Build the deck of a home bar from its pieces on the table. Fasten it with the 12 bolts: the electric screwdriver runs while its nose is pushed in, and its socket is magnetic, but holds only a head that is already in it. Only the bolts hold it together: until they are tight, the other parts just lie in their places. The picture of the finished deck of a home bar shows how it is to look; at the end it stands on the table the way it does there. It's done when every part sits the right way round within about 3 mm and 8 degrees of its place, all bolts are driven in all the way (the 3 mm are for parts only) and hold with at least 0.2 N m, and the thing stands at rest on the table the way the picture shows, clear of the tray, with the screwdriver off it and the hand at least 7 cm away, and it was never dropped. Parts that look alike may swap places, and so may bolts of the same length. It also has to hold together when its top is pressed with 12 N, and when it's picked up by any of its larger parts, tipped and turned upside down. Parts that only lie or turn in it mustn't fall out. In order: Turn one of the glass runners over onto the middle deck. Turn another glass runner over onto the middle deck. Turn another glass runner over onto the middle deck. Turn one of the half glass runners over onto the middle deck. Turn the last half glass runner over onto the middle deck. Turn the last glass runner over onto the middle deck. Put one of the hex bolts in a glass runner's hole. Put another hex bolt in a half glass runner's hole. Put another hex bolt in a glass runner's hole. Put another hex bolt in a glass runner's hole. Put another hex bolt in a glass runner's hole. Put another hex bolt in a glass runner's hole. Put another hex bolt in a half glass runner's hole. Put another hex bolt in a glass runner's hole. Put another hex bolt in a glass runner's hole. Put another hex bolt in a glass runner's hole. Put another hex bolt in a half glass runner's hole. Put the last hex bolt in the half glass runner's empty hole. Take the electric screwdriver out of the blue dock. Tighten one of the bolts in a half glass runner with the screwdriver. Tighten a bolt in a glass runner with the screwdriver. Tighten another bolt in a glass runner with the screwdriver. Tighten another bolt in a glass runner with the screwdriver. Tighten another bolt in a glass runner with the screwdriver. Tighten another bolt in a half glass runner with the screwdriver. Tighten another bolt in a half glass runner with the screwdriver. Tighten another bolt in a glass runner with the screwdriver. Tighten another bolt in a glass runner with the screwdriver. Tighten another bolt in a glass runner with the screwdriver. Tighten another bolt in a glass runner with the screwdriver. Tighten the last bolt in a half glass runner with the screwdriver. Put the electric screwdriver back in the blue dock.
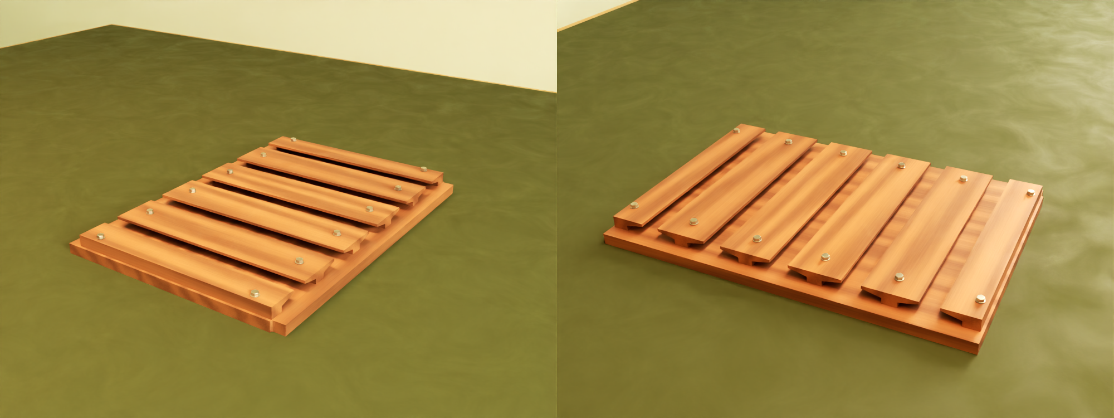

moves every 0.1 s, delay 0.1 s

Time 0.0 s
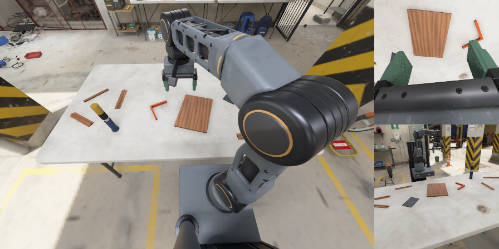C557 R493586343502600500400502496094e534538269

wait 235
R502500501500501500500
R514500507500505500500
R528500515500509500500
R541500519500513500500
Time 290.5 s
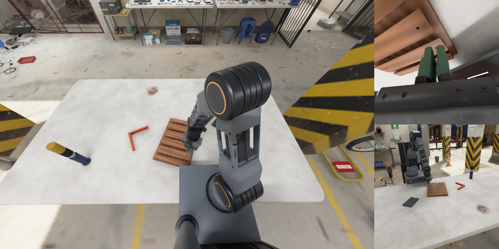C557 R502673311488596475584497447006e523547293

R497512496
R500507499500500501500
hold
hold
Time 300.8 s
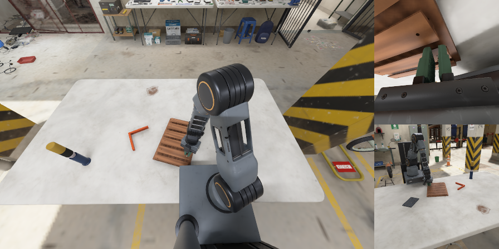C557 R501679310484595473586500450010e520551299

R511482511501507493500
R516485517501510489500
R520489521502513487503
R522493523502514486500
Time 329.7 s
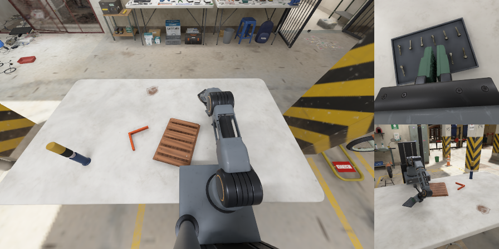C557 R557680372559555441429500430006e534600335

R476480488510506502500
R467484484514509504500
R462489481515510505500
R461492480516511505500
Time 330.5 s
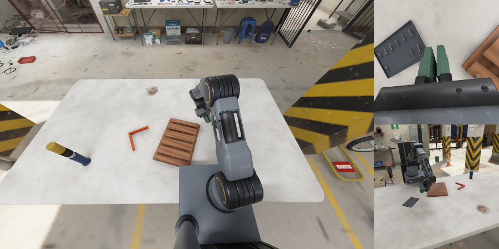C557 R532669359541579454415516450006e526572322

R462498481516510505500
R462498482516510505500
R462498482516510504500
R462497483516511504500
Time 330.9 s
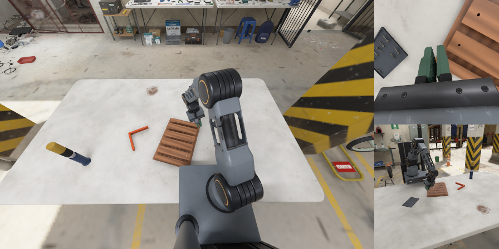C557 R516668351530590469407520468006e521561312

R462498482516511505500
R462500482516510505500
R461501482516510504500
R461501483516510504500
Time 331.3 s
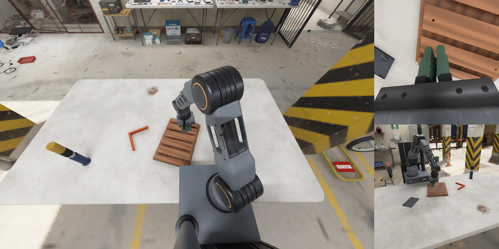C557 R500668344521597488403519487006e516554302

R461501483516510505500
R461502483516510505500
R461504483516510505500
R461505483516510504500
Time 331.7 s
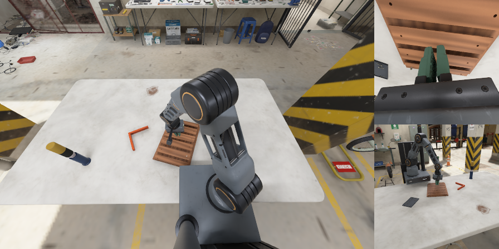C557 R484668337515599509401514505006e510552293

R463507484515510504500
R465508486515510504500
R472511490512508504500
R481514493508506503500
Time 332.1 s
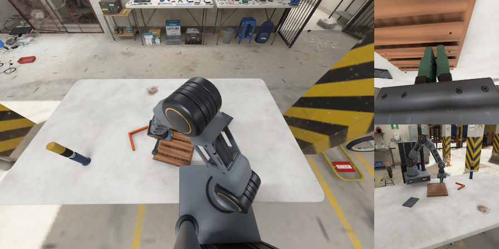C557 R469671330512595529402506521006e501554287

R491514497504503502500
R497512499
R500507499
hold
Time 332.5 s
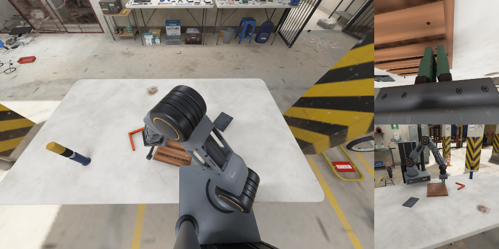C557 R463677328511593536403501526006e495558287

R501500500
hold
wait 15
R500501500
R500502500
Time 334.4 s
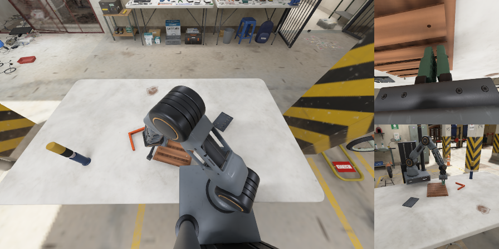C557 R463677328511593536403501526006e495558287

R500503500
hold
R500502500
R500502499
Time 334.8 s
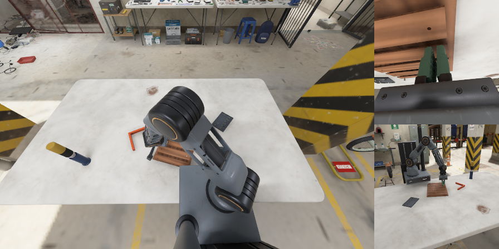C557 R463678328511593536403501526006e494559287

R500502499
R500502499
R500502500
R500502500500500500514
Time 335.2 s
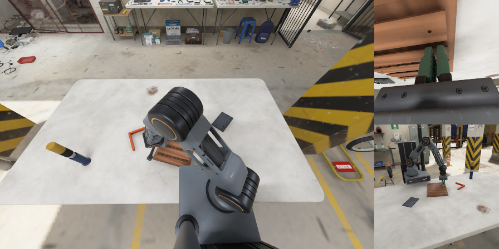C557 R463679328511593536403501526006e494559288

R501502500500500500504
hold
hold
hold
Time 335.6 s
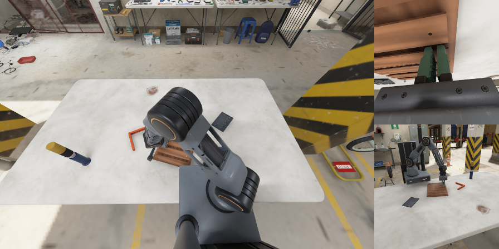C557 R464680328511593536403501526011e493559288

hold
hold
hold
hold
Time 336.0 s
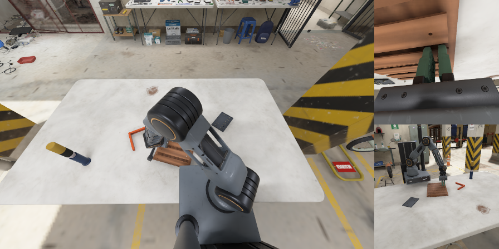C557 R464680328511593536403501526010e493559288

hold
hold
hold
hold
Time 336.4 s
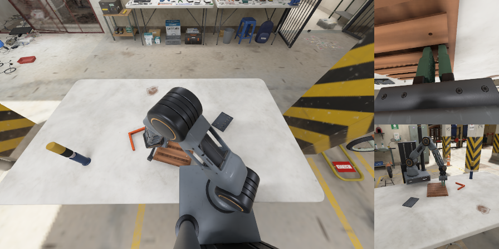C557 R464680328511593536403501526010e493559288

hold
hold
hold
hold
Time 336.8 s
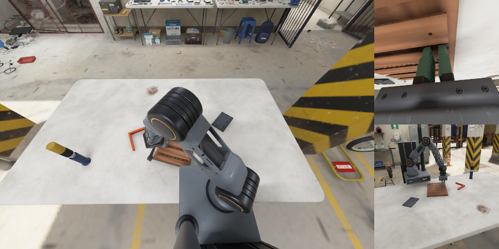C557 R464680328511593536403501526010e493559288

hold
hold
hold
hold
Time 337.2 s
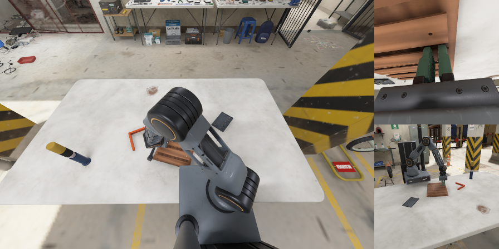C557 R464680328511593536403501526010e493559288

hold
hold
hold
hold
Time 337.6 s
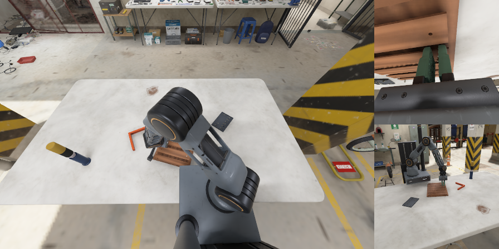C557 R464680328511593536403501526010e493559288

hold
hold
hold
hold
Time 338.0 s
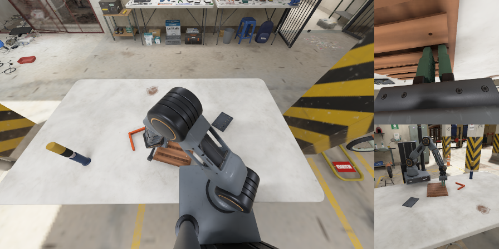C557 R464680328511593536403501526010e493559288

hold
hold
hold
hold
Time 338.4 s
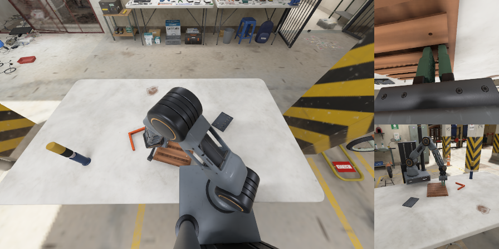C557 R464680328511593536403501526010e493559288

hold
hold
hold
hold
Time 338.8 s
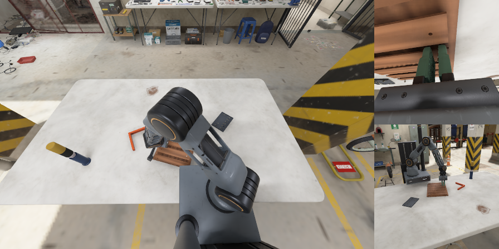C557 R464680328511593536403501526010e493559288

hold
hold
hold
hold
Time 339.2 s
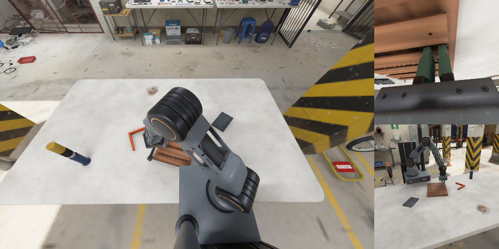C557 R464680328511593536403501526010e493559288

hold
hold
hold
hold
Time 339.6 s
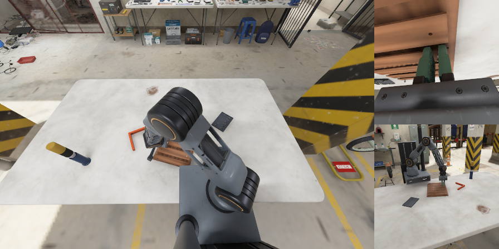C557 R464680328511593536403501526010e493559288

hold
hold
hold
hold
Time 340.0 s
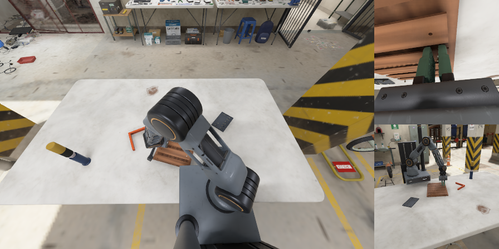C557 R464680328511593536403501526010e493559288

hold
hold
hold
R500497500
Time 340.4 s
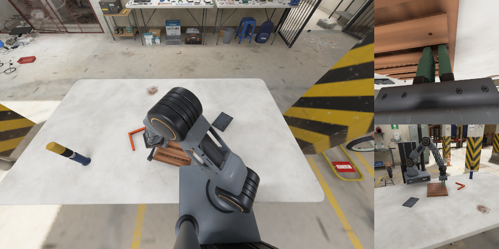C557 R464680328511593536403501526010e493559288

R500494500
R505488502498499499500
R512482504495497498500
R523481508492495498500
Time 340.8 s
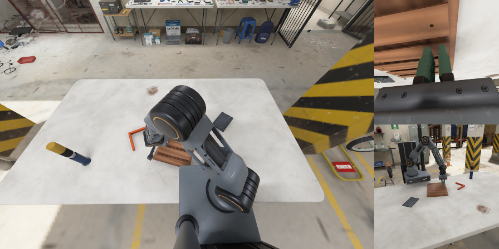C557 R465676328511593534403503525010e495558287

R533485511488492497503
R540490514485490496500
R542493515485489495500
R543495515485489495500
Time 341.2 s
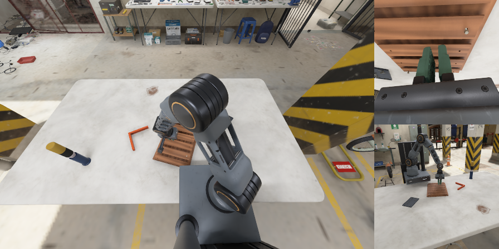C557 R479671333513597518401510512013e506552290

R543496514484489495500
R542496515484489495500
R543497515484489495500
R544498516484489495500
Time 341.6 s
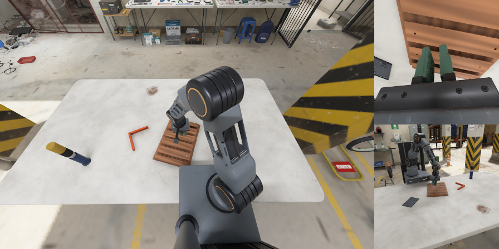C557 R494669338517599501402517496013e514551296

R544499517484489495500
R543499517485489495500
R542500517485489495500
R542500517485489495500
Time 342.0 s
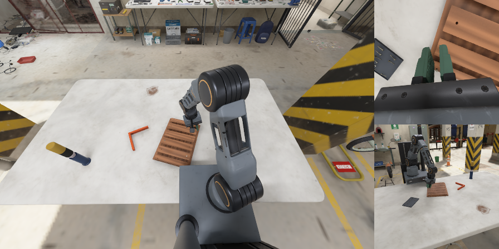C557 R514668346526594479405520475013e521555305

R541501517485489494500
R541502517485489494500
R542502518484489495500
R543503519484489495500
